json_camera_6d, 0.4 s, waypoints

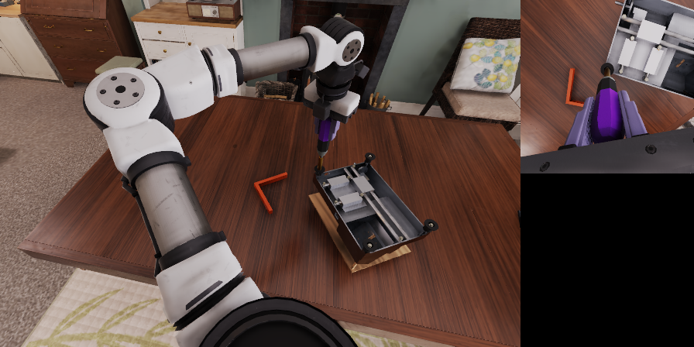R 165 -106 612, 11 57 81, 74 50 -45, 29. Base. Head 11 48. Camera 694, 0 -67 -74
{"arm": {"position": [0.165, -0.106, 0.612], "rotation": [0.659, -0.654, 0.371, 0.745, 0.497, -0.446], "gripper": 0.029}, "base": [0.000, 0.000, 0.000], "head": [0.189, 0.839]}

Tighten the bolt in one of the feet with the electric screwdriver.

{"arm": {"position": [0.168, -0.108, 0.616], "rotation": [0.659, -0.654, 0.372, 0.745, 0.497, -0.446], "gripper": 0.017}, "base": [0.000, 0.000, 0.000], "head": [0.188, 0.839]}
